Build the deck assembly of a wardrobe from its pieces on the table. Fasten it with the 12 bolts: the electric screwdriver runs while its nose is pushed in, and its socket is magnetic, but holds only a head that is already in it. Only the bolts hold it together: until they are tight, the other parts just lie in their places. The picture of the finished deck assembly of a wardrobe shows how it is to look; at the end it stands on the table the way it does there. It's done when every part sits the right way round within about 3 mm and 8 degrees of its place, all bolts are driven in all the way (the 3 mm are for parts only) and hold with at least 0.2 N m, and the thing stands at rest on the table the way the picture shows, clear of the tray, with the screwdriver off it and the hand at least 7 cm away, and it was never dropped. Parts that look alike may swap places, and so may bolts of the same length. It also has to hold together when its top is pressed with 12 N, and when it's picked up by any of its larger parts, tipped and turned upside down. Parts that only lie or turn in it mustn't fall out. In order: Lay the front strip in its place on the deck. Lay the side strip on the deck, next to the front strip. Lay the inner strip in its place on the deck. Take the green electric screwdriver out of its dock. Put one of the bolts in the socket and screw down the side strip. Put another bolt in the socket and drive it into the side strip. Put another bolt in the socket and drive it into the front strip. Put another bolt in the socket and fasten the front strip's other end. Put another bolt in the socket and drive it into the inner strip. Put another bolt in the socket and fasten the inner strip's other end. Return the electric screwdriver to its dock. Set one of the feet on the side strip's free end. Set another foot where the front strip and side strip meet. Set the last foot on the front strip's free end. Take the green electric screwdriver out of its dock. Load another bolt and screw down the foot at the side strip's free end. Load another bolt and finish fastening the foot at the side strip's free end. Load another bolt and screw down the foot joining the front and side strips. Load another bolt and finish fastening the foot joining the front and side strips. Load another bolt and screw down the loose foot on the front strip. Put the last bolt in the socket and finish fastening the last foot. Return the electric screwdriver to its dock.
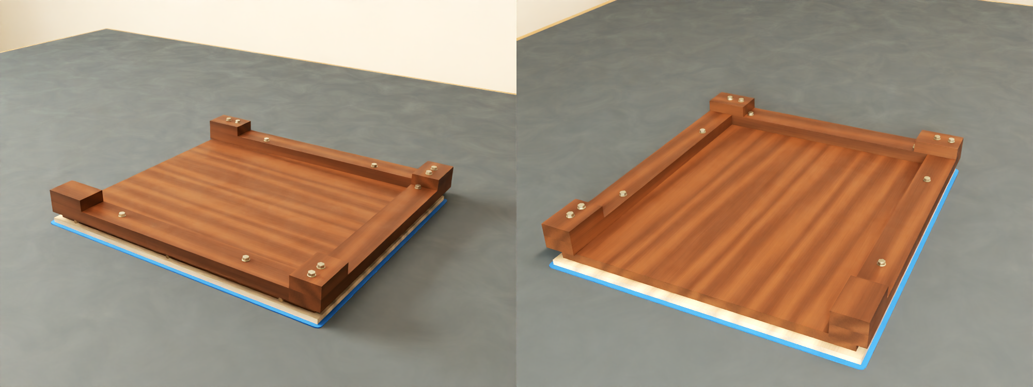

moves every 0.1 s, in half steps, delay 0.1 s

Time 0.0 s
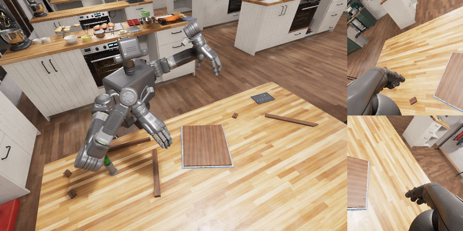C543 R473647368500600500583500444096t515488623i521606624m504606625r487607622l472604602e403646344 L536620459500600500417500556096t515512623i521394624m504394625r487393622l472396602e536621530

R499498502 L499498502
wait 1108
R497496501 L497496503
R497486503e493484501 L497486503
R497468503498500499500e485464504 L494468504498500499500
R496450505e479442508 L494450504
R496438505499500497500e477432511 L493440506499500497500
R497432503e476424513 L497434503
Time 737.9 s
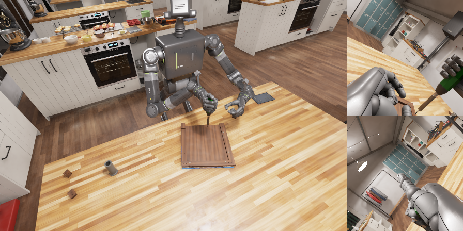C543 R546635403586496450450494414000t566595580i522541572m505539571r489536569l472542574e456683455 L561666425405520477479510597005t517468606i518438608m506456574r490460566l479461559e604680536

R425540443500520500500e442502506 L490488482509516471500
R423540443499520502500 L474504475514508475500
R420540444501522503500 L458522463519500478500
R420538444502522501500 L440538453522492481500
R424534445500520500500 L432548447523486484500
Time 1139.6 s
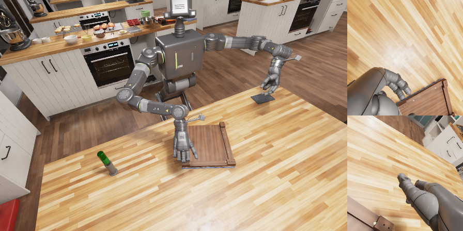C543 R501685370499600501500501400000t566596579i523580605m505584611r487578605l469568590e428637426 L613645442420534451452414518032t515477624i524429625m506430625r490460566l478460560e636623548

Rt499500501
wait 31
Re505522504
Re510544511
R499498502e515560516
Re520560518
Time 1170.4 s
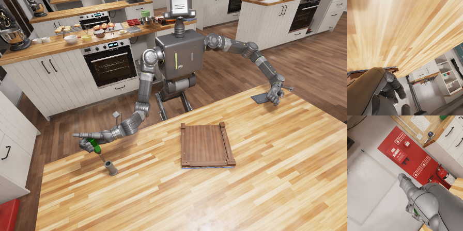C543 R394644350465501406406499535000t565595580i522547576m505547576r488545576l470552578e435681454 L650672450480449416541418540002t517466606i518441607m506457574r490460565l479460559e631642561

L514496498503470528500
L509488495504466524500
L505486494507466523500
L506484492507466523500
L506484492509466524500
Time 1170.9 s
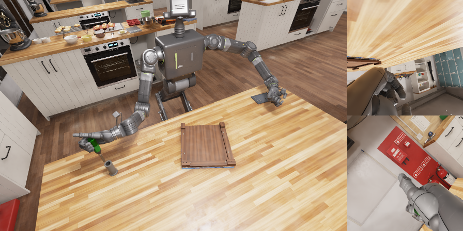C543 R394644350465501406406499535000t565595580i522547576m505547576r488545576l470552578e435681454 L655672450513450414547427550003t518466606i518440607m506457574r490460566l479461559e630642567

L506484492510466522500
L506482492510466522500
L505482489508466521500
L503482488507466523500
L504482491509466524500
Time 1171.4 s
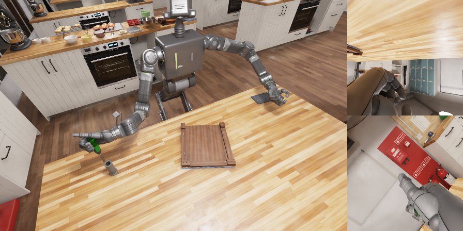C543 R394644350465501406406499535000t565595580i522547576m505547576r488545576l470552578e435681454 L658668447545462419545432558003t518466606i518440607m506457574r490460566l479461559e627645571

L507484494509466524500e429626476
L510490502511470525500e435606468
L508500510513474528500
L507510523515480533500
L505518533515484535500
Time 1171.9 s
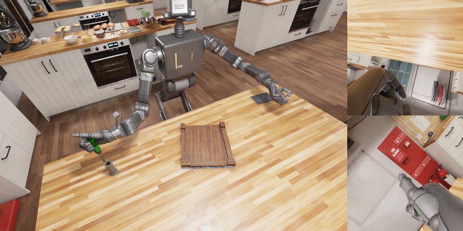C543 R394644350465501406406499535000t565595580i522547576m505547576r488545576l470552578e435681454 L660667447570480431544436563003t518466606i518440607m506457574r490460566l479461559e614668567

L505524537516488538500
L505526537516490536500
L506528536517490539500e513482510
L506528536516490538500
L508526535516490538500
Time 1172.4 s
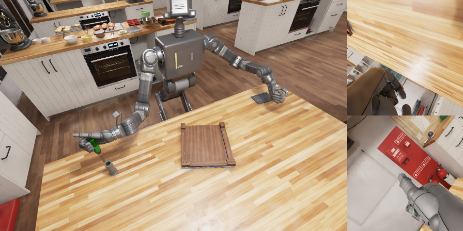C543 R394644350465501406406499535000t565595580i522547576m505547576r488545576l470552578e435681454 L662674456578512439556443560003t518466606i518440607m506457574r490460566l479461559e615667569

L509526537516492536500
L507526538517492539500
L504526539517490539500
L503524541516490538500
L502522543516490538500
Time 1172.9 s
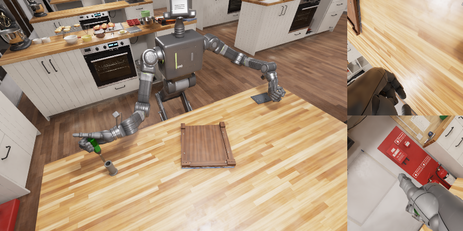C543 R394644350465501406406499535000t565595580i522547576m505547576r488545576l470552578e435681454 L663682465574544448568454557003t518466606i518440607m506457574r490460566l479461559e618661571

L501522547516492538500e506488507
L502522549516492538500
L502524549515492540500
L502522547515492540500
L503522546516492538500
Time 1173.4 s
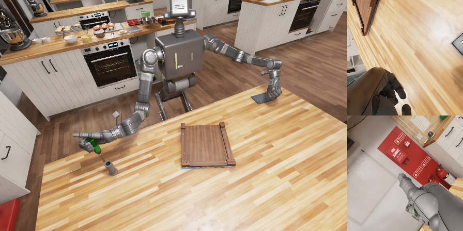C543 R394644350465501406406499535000t565595580i522547576m505547576r488545576l470552578e435681454 L663689476559571460576470558003t518466606i518440607m506457574r490460566l479461559e620658573

L505522546516490538500
L502524547516490538500
L502526547516492538500
L502526547516492538500
L502526547516492538500
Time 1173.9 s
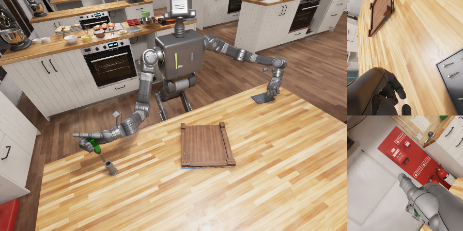C543 R394644350465501406406499535000t565595580i522547576m505547576r488545576l470552578e435681454 L663695488535590474579487561003t518466606i518440607m506457574r490460566l479461559e622656572

L502524547516492538500
L502524547516492538500
L503524546514492537500
L503522541513492534500
L504516530510494527500
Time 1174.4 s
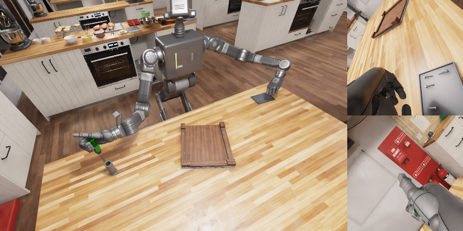C543 R394644350465501406406499535000t565595580i522547576m505547576r488545576l470552578e435681454 L663702499506599487576504565003t518466606i518440607m506457574r490460566l479461559e624654568

L502510521510496518500
L499504511505498509500
hold
hold
hold
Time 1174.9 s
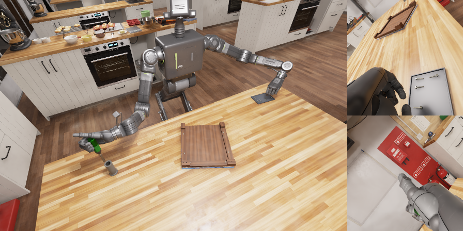C543 R394644350465501406406499535000t565595580i522547576m505547576r488545576l470552578e435681454 L663705504492599492573511568003t518466606i518440607m506457574r490460566l479461559e625654565

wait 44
L497504501
L496512498
L496526498500502500500
L496538498500506500500
L496542500
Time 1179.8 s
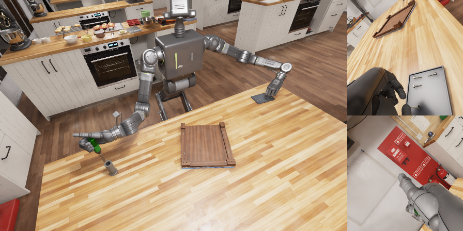C543 R394644350465501406406499535000t565595580i522547576m505547576r488545576l470552578e435681454 L662708504492599492573511567003t518466606i518440607m506457574r490460566l479461559e624655564

L498536499500504500500
L500526500
L500514500
L499506502
hold
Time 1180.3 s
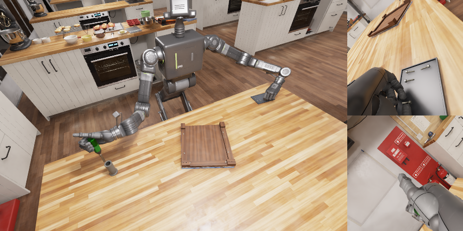C543 R394644350465501406406499535000t565595580i522547576m505547576r488545576l470552578e435681454 L662715504492599493575511566003t518466606i518440607m506457574r490460566l479461559e624658560

hold
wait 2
Le494510495
hold
L498500499
hold
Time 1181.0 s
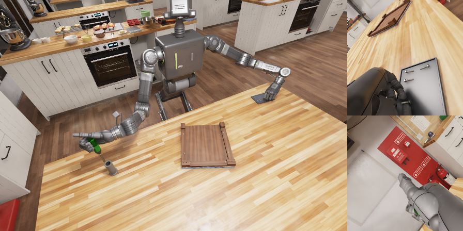C543 R394644350465501406406499535000t565595580i522547576m505547576r488545576l470552578e435681454 L662716504492599493575511566003t518466606i518440607m506457574r490460566l479461559e623659560

L498502499
L500504500
L499506502
L497506501
L498504499t500500501
Lt500498500i500502499r500500499l500500499
Lt501495499i501505498m500500497r500500497l500500497
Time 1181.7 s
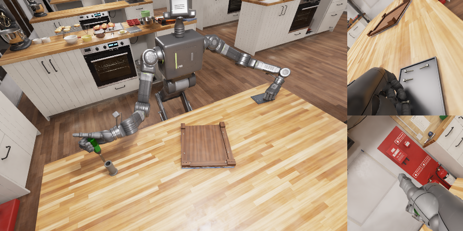C543 R394644350465501406406499535000t565595580i522547576m505547576r488545576l470552578e435681454 L662716504492599493575511566002t517466605i518440607m506457574r490460566l479461559e623660559

Lt501494498i501506497
Li501505498m500500497r500500497
Lt500497499m500500497r500500497l501499498
Lt500497500i500502500m500500497r500500497l501499498
L497502501i500503500m500500497r500500497l500499498
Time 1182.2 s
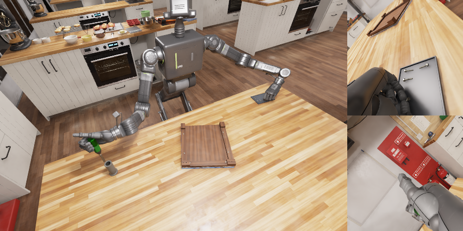C543 R394644350465501406406499535000t565595580i522547576m505547576r488545576l470552578e435681454 L662717504492599493575511566000t518460603i519446605m506457570r490460562l479460556e623660559

Lm500500497r500500497l500500498
Lm500500497l500500498
Lt500500501i500501500m500500497r500499497l500500498
Lm500499498r500499499
L500504500t500499500i500502499m500499500r499498500
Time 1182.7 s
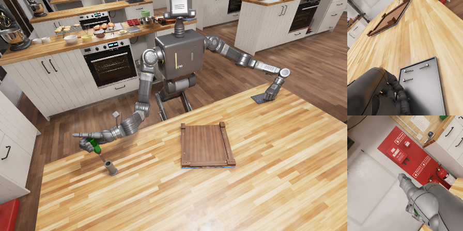C543 R394644350465501406406499535000t565595580i522547576m505547576r488545576l470552578e435681454 L662717504492599493575511566000t518460604i519446606m506457565r490460558l479459553e623660559

Lt501496499i501504498m500499500r499498500l500499500
Lm500499499r499499499l500499499
Li501505498r500499498
L499502502
hold
L499504502
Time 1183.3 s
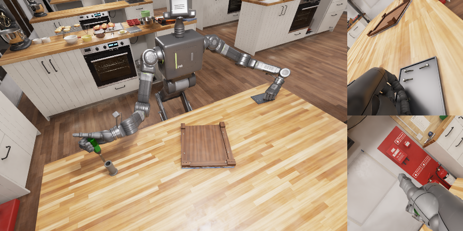C543 R394644350465501406406499535000t565595580i522547576m505547576r488545576l470552578e435681454 L662717504492599493575511566000t518459604i519446606m506455563r490457556l478458551e623660559

hold
Lm500500499
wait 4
Le486524483
hold
L497502501
L499500502t500497500i500504498
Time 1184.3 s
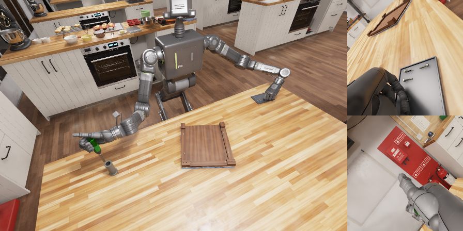C543 R394644350465501406406499535000t565595580i522547576m505547576r488545576l470552578e435681454 L662717504492599492575511566000t518459604i519446606m506455562r490457556l478458551e621663557

L499490502t500499501i500502499m500500502r500500501l500500501
L501476503m500500503r500500502l500501502
L502466501m500501504r500501502
L502462501t501497499i501504498r500501502l501501502
L500470500l501500501
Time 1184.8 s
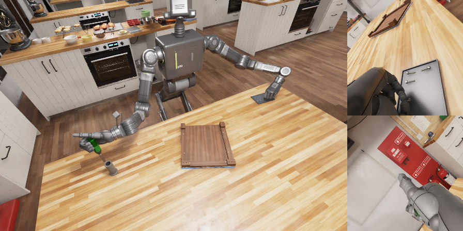C543 R394644350465501406406499535000t565595580i522547576m505547576r488545576l470552578e435681454 L662713504492599493575511566000t518459605i519446607m506456565r490458558l478459553e621662558

Lt501496498i501505497m500499500r500499500l501500500
Lm500499499r500499498l500499499
Lt500495497i501506496m500499498l500499498
Lt500494497m500500498r500499498
Lm500500498
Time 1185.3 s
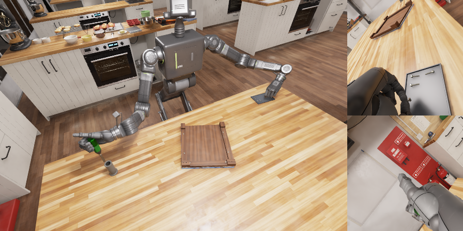C543 R394644350465501406406499535000t565595580i522547576m505547576r488545576l470552578e435681454 L662710504492599493575511566000t518459605i519446607m506455565r490458558l478459553e622661559

Lr500499499l500500499
hold
hold
Lm500500499
Lr500500499
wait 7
Li501506497
hold
hold
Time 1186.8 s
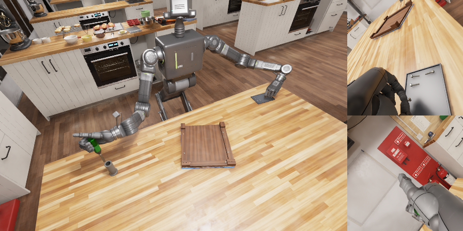C543 R394644350465501406406499535000t565595580i522547576m505547576r488545576l470552578e435681454 L662710504492599493575511566000t518459605i519446607m506455563r490457556l478458551e622661559

hold
hold
Lt501494497
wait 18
R503496503500498500500 L496494500
R512494508500496500500 L493490497501500503500
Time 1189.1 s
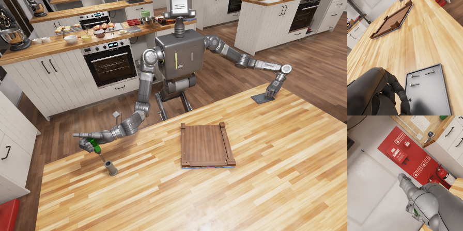C543 R394644350465501406406499535000t565595580i522547576m505547576r488545576l470552578e435681454 L662710504492599493575511566000t518459606i519446607m507455563r490457556l478458551e622661559

R525492514500492500500 L484484491502498505500
R539488520501490498500 L474478484504496511500
R556486528503484499500 L461474475506494516500e497504501
R571480537503480499500 L445470466507490523500e499500502
R584476543502478501500 L432468456509488528500
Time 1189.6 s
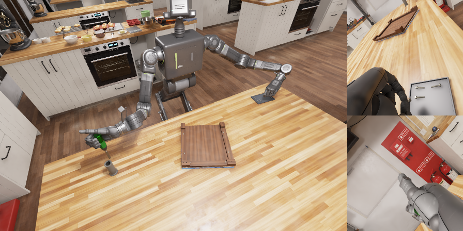C543 R403642354473501404404500527000t565595580i522547576m505547576r488545576l470552578e437683458 L656705500484599496572514568000t518459606i519446607m507455563r490457556l478458551e621662559

R592470544500476500500 L423468447511486534500
R596472544500474500500 L418472443511486538500e493514490
R597470547500474500500 L416472444513484539500
R595472546500474500500m500500497e509516524 L416472448512484536500
R595470548500474500500 L416472448512484536500
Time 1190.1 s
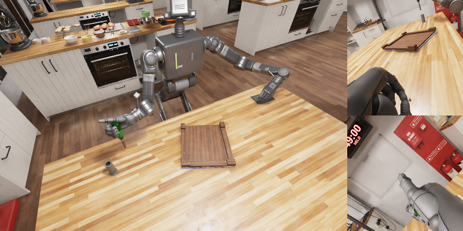C543 R426636365493501400400500507000t565595580i522547576m505547576r488545576l470552578e441689466 L637698488458591502558525578000t518459606i519446607m507455563r490457556l478458551e620664558

R595470548500474500500 L417472446511484538500
R593470547500474500500i500500497 L416472448511484538500
R594470545502472501500 L414472447511484538500
R591472546502474501500 L416474448512486536500
R593472547500474500500 L416476448512486536500e470530488
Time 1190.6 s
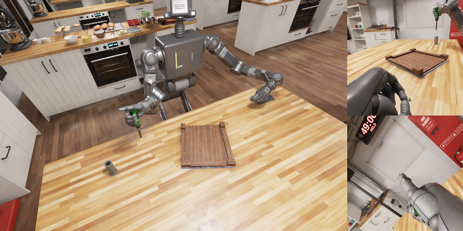C543 R450629376514501401401500486000t565595580i522547576m505547576r488545576l470552578e445691469 L615692476432573503538532587000t518459606i519446607m507455563r490457556l478458551e614672554

R595474548500474500500e508498493 L416476448512484536500
R594474545500472500500e499492484 L416478448512484536500
R591472546502472501500 L413478445511484538500
R590470544503474499500l500499499e520490476 L413480445511484538500
R593470543500474500500e518484466 L414480447514484537500
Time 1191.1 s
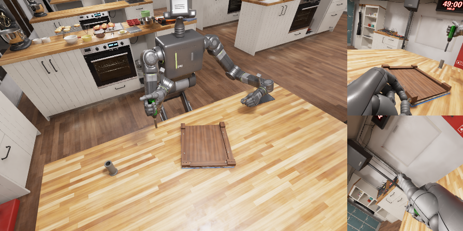C543 R473623387535501406406500465000t565595580i522547575m505547576r488545576l470552578e449691468 L594685463413549500517531593000t518459606i519446607m507455563r490457556l478458551e606680551

R595470542500474500500e518482460 L416478448514484537500
R595472542500472500500e518476451 L416478448512484536500
R597470542502472501500 L414476447512484536500
R597472542502474501500m500500497e535472457 L414474447512484536500
R596472544502474501500e539470458 L414474447512484536500
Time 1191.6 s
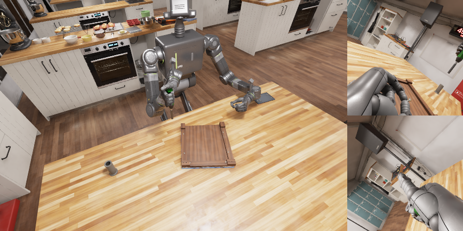C543 R497616398554501416416500446000t565595580i522547575m505546576r488545576l470551578e454686459 L574679450403521492497522597000t518459606i519446607m507455563r490457556l478458551e593688548

R594470545500474500500 L414478447512484536500
R592472544502474501500 L413480449512486536500
R596472544502472501500 L419480452511486534500
R596474544501472503500 L427480458510486531500e448518489
R596472544500472500500 L437482464508488526500e469510495
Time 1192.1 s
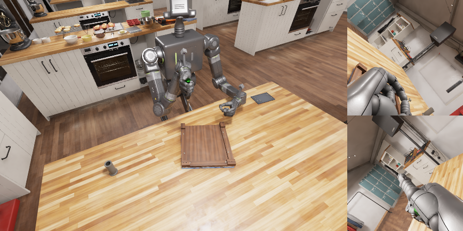C543 R521610409571501429429500429000t565595580i522547575m505546576r488545576l470551578e468680453 L554673437402494481481509598000t518459606i519446607m507455563r490457556l478458551e578694544

R593472543500474500500 L451486473506490520500e487504499
R594470545500474500500e550466483 L464488481505494513500
R595472546499474502500e538456469 L478494490503496508500e500500500
R591474542500476500500e526442453
R583478536502478501500e523444455
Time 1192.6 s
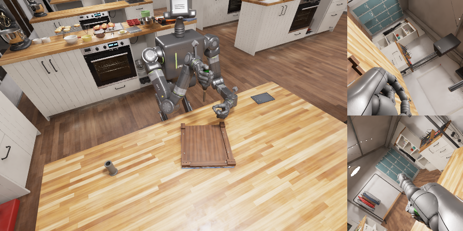C543 R545604420584500446446500416000t565595580i522547575m505546576r488545576l470551578e482673451 L544670432405481475474502597000t518459606i519447607m507455563r490457556l478458551e574695543

R568480529502480501500e517446459 L497498501
R551484523501484503500e512458470
R534488518500488500500 L497498501
R517492510
hold
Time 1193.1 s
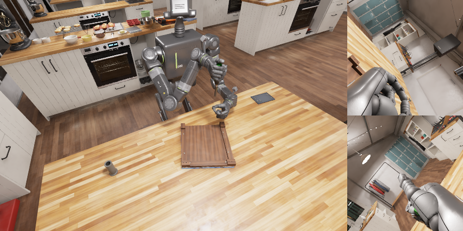C543 R559601426590500457457500410000t565595580i522547575m505546576r488545576l470551578e486662443 L544670432405481475474502597000t518459606i519447607m507455563r490457556l478458551e574695543

R499496502
R497496501501500503500
hold
hold
R497498501499500502500
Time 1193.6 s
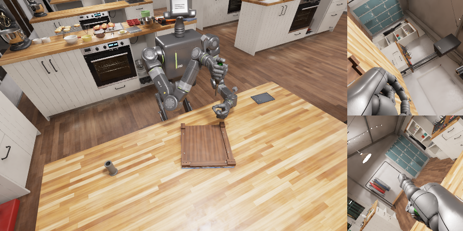C543 R560600426591501458458500409000t565595580i522547575m505546576r488545576l470551578e487662443 L544670432405481475474502597000t518459606i519447607m507455563r490457556l478458551e574695543

hold
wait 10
Lt500494496
hold
hold
hold
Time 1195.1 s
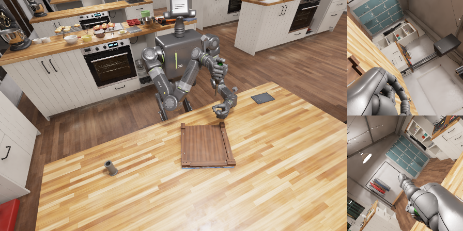C543 R560600426591501458458500409000t565595580i522547575m505546576r488545576l470551578e486662443 L544670432405482475474502597000t518459606i519447607m507455563r490457556l478458551e574695543

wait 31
R498506499 L497496501502502501500
R498522499 L500494500502506501500
R496548498503500499500 L500494500500514500500
R496572498504500500500e456546515 L500496500500522500500
R496584498 L498500499500530500500
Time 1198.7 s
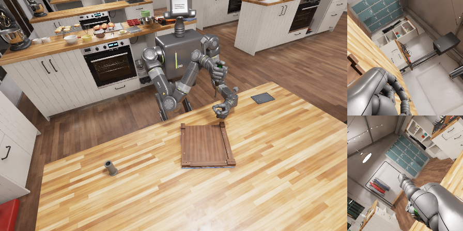C543 R560605426591501458458500409000t565595580i522547575m505546576r488545576l470551578e484665444 L544670432404481478478501598000t518459606i519446607m507455563r490457556l478458551e576694541

R496580500 L497500497500534500500
R497562501502500501500 L499500497498536499500
R497540501 L498498499498534499500
R498518499 L500498500500528500500
L500498500501520498500
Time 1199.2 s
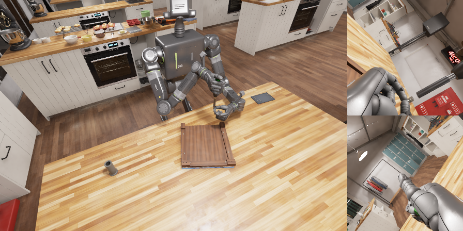C543 R560621426591501458458502409000t565595580i522547575m505546576r488545576l470551578e474675449 L544670432402481505504502600000t518459606i519447607m507455563r490457556l478458551e581691530

L500498500501512498500
hold
hold
R498496504
hold
hold
